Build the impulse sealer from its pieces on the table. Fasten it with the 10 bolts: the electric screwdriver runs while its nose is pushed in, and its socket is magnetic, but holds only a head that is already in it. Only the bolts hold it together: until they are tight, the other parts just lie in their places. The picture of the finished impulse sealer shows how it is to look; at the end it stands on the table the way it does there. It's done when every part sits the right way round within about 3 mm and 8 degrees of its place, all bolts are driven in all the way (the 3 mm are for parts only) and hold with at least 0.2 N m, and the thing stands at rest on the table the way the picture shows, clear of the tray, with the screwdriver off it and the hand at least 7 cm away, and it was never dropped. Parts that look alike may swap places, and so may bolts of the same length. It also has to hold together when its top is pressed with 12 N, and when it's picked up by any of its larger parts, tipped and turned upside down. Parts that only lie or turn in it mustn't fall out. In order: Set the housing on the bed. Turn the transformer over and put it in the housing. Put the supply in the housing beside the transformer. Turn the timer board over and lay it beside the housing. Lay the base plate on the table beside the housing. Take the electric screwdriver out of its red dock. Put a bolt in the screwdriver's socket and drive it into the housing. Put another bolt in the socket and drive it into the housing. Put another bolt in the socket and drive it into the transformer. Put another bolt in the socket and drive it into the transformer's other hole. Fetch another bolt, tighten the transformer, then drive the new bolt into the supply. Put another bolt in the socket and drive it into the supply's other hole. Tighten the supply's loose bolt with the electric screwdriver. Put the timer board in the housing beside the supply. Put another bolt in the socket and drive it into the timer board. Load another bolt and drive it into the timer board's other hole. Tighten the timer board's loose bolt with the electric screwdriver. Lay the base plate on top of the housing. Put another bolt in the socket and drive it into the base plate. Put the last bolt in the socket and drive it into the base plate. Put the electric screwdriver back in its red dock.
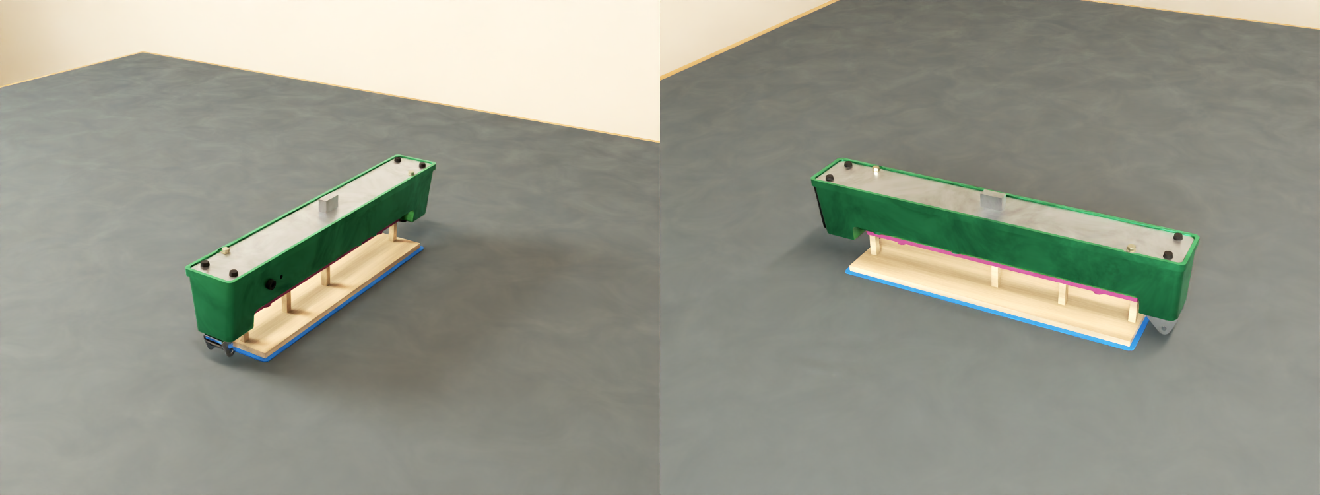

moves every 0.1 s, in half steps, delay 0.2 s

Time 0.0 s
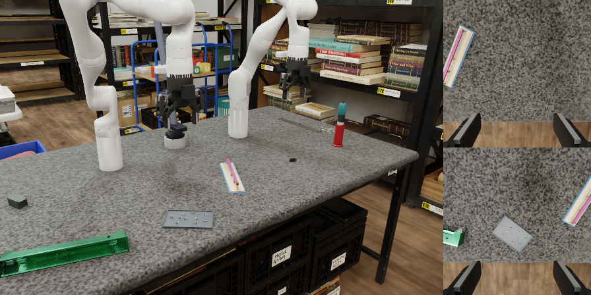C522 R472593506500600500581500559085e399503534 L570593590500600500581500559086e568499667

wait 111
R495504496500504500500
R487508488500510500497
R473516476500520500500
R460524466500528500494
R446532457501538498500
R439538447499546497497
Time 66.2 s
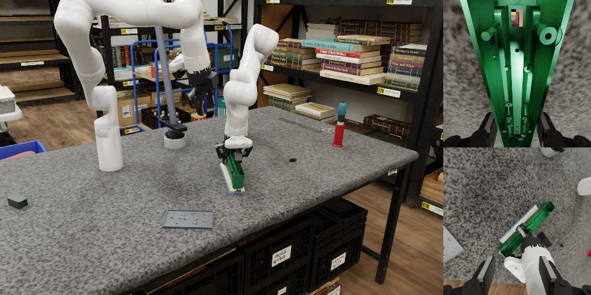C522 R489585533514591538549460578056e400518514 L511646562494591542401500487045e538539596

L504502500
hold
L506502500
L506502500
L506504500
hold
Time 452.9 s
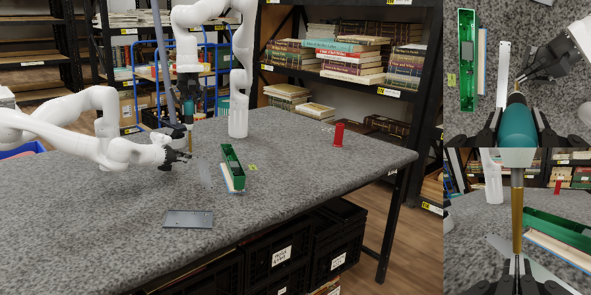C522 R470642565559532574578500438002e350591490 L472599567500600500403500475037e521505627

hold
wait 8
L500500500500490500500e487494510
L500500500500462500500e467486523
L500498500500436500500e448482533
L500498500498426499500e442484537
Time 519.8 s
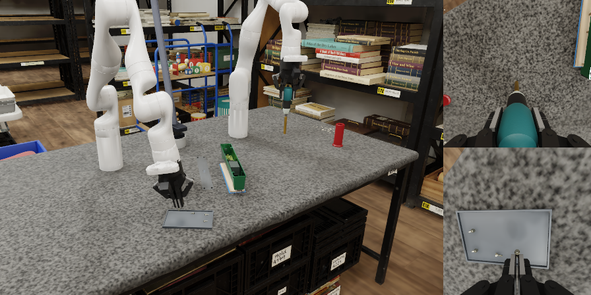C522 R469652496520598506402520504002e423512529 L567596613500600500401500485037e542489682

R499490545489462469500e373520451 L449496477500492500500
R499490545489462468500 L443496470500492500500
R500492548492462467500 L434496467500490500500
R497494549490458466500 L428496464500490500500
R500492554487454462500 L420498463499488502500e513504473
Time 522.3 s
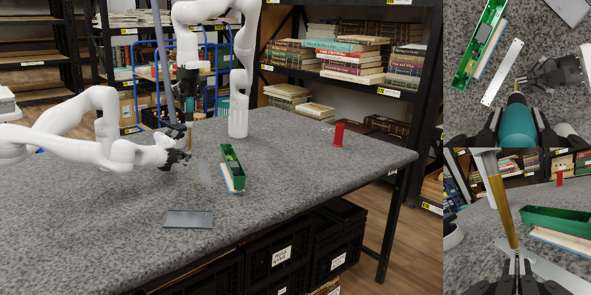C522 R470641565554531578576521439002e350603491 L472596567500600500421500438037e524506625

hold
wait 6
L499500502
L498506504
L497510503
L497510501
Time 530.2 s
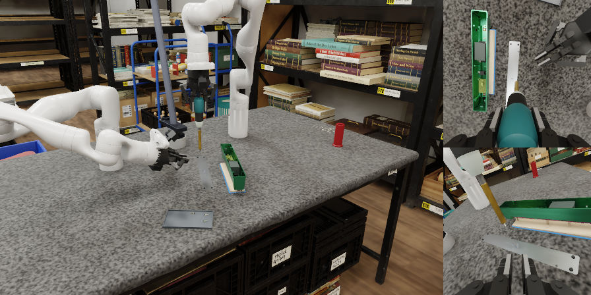C522 R468639550561542567556537426011e343587494 L483597570500600500402500479037e529503630

R519506454528540554500 L595500528500508500500
R520506452526542552500 L589502525500506500500
R518506451526544552500 L572510520502504501500
R518506451525546549503 L548518515501504498500
R516506455524548547500 L523530507
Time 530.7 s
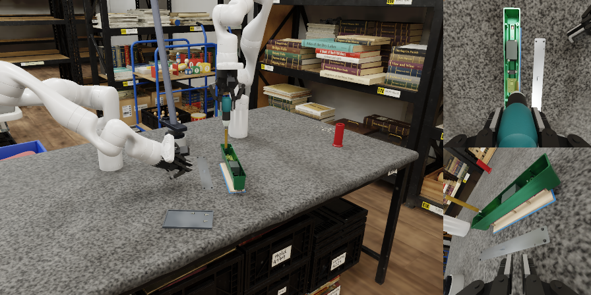C522 R473641537559556558500572430011e356560494 L508598577499600500401499484037e540497645

R516506455524548547500 L508538501e512508486
R516506455523548544496 L500536500
R516506455520548541500 L500524500
R515506457519548538500 L498512499
R515504457520550536505
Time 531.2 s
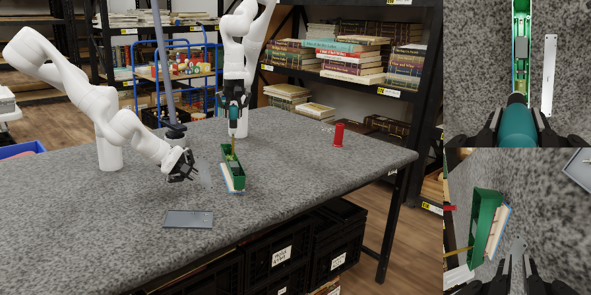C522 R478642525555569547443572461014e373539499 L512607579500600500401500486037e544498645

R515504458519550534500
R515506458518552531500e570452535
R517506459518552531500e588450544
R516506455517556533500e600450551
R516506455518558531500e607458556
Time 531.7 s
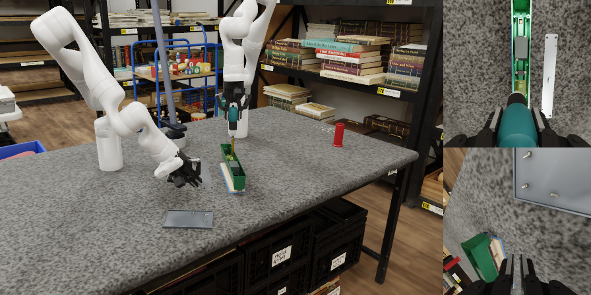C522 R482644514551578536415552508009e390525507 L512608579500600500401500486037e544498644

R516508455518560529500e607468556
R517506453517560528500e602478557
R516506455514560525500e598486557
R513506458512558524500e594494556
R512506460511556522500e587502551
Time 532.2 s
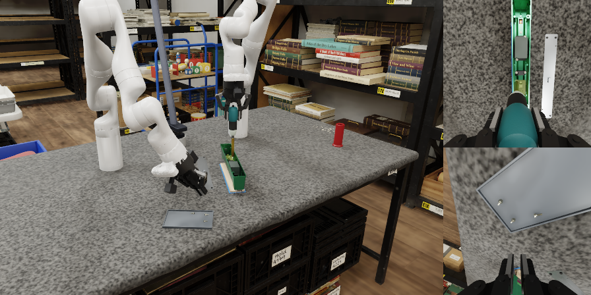C522 R486645502545586523424524560009e416516521 L512608579500600500401500486037e544498644

R513504462510554519500e583508547
R512510464510552517500e582518542
R512516466510548517500e584528538
R511522468508544516500e578536532
R506532479504528510500
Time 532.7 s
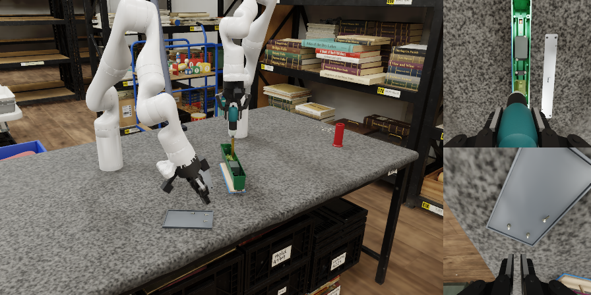C522 R490647491538592512461505592009e439517533 L512608579500600500401500486037e544498644

R503536493500512504500
R499526497
R499508502
hold
hold
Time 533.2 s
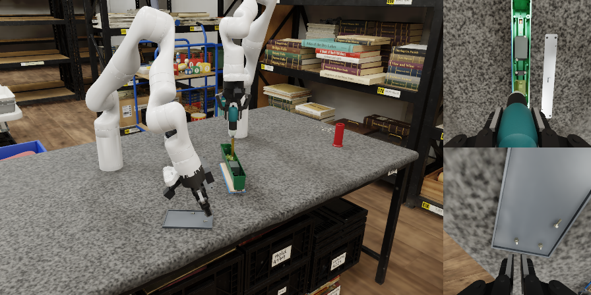C522 R491654488534594508478500597009e451524536 L512608579500600500401500486037e544498644

hold
hold
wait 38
R500504500500496500500 L500500500
R502510501500492500500 L500502500
R500516500500488500500 L500506500
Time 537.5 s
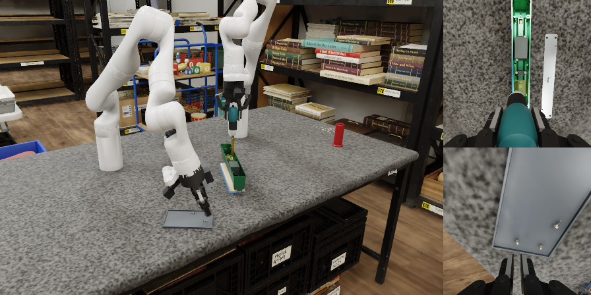C522 R491653488534594508477500597009e450524536 L512608579500600500401500486037e544498644

R499520502499488502500 L500508500
R497522501501492503500 L499508502
R501518503502496501500 L499506502
R501512498
R501508498 L500502500
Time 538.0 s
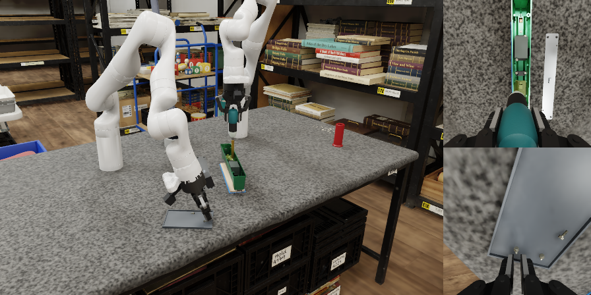C522 R491658488532594511469499595009e451527533 L512610579500600500401500486037e544498643

R500506500
hold
R500506500500500500495
hold
hold
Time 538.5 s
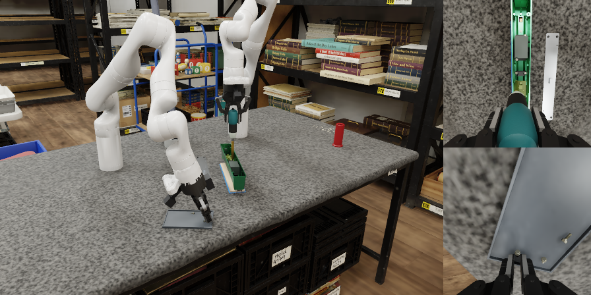C522 R491659488532594511469499595009e452528532 L512611579500600500401500486037e544499643

hold
R497506503
hold
hold
hold
hold
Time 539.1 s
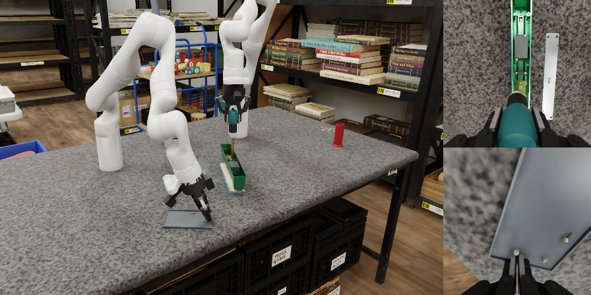C522 R491659488533594511469500595002e452528532 L512611579500600500401500486037e544499643

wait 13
L500502500
L500506500
hold
L497500501
L498502499
L501502498
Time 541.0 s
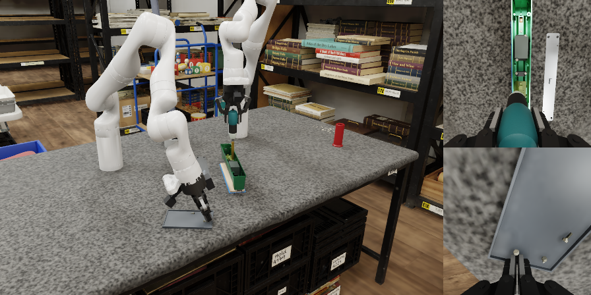C522 R491659488533594511469500595002e451528532 L512611579501600500401500486037e544499643

L503502497
L504502500
L504502502
L503502503
L500502504
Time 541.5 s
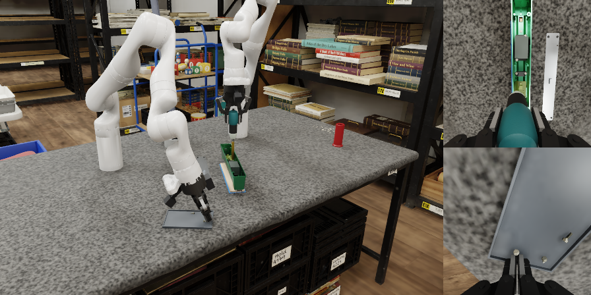C522 R491659488533594511469500595002e452528532 L512611579500600500401500486037e545499642

L500500504
L497500503
hold
L498502499
L499502497
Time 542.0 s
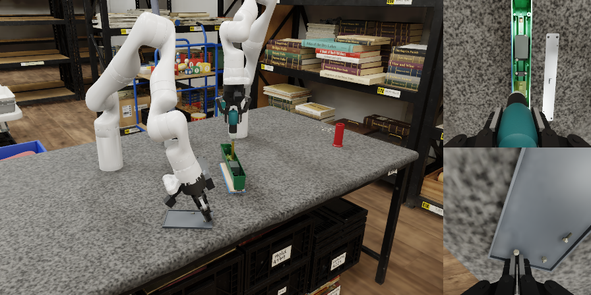C522 R491659488532594511469500595002e451528532 L512611579500600499401500486037e544498644

L501502498
hold
hold
hold
hold
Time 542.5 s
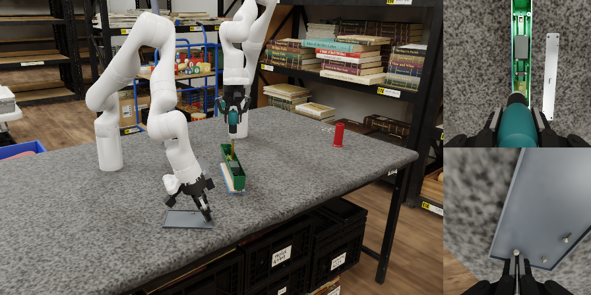C522 R491659488532594511469500595002e451528532 L512611579500600500401500486037e544499643

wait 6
R499504502
R499492502 L502504501
R498478504500498500500 L503508499
R496462509497486497500 L503510499
R492462519495472491500 L503512499
R487474531492456488500e442468483
R486486540491446485500e422470464 L502508501500500500500
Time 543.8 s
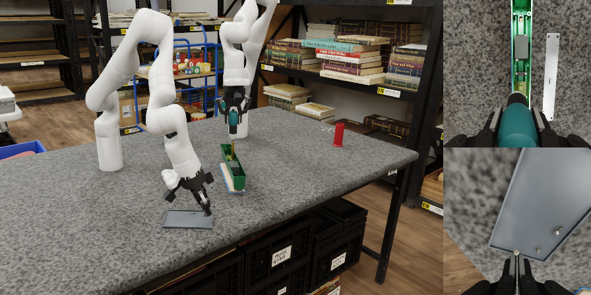C522 R491654489533594512462501593002e450525534 L512612579500600500401500486037e545499642

R486490546490440483500e414478456 L502508501
R482492549490438481500e411486453
R482492549489434478500e406494449
R482492549488432476500e403502447
R482492551486434475500e401510447 L500510500
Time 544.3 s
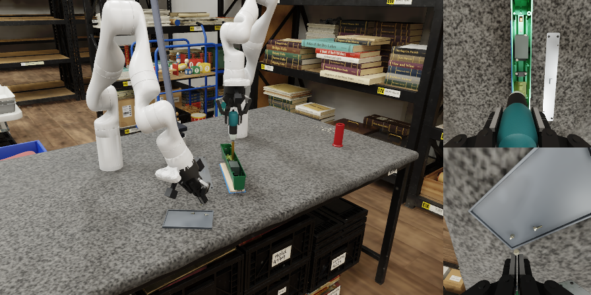C522 R486650501538590523422517560002e431518525 L512612579500600500401500486037e545499642

R481492553487434473500e401520447
R483490553486434471500e399530446
R482492551487436469500e400540444 L502508501
R483492552488438467500e403550446 L502506501
R483492547486440466500 L502500501
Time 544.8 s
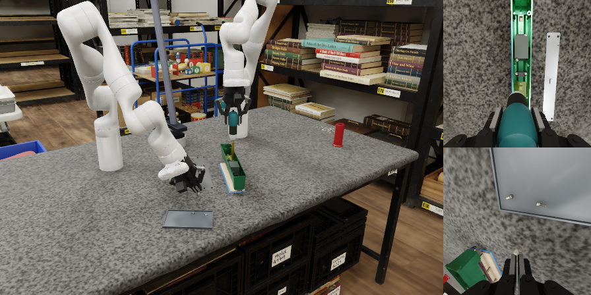C522 R481648514541584535410543501002e405521512 L512613579500600500401500486037e545499642

R485492548486444466500 L502498501
R485492548486446466500e440542471 L502498501
R482494549486446464500
R482492549485446462500
R482492551484446459500
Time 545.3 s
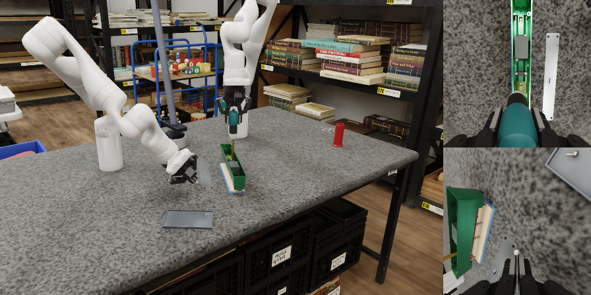C522 R477646527544577547440564451002e385532502 L512612579500600500401500486037e545499643

R483492552485446457500
R482492551484446455500
R503502486504514510500 L500498500500500500500
hold
hold
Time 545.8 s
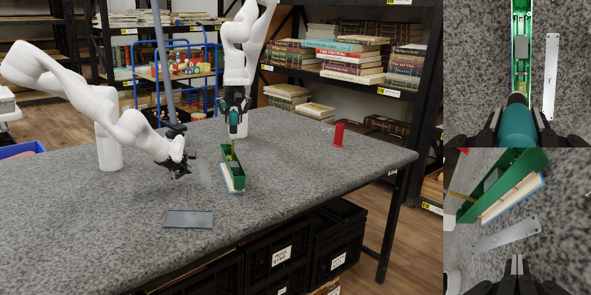C522 R472644540545568558494567426000e370547495 L512612579499600500401499486037e545499643

R502502496
hold
hold
hold
hold
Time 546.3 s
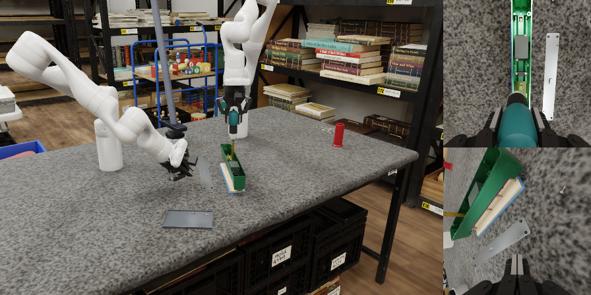C522 R474645535545571553472568432000e375542497 L512612579499600500401499486037e545499643

hold
hold
hold
hold
hold
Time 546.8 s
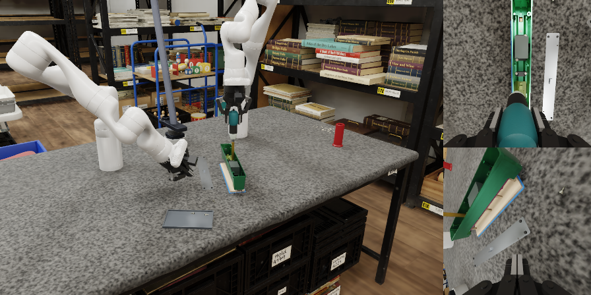C522 R474645535545571553472568432000e375541497 L512612579499600500401499486037e545499643

hold
hold
hold
hold
hold
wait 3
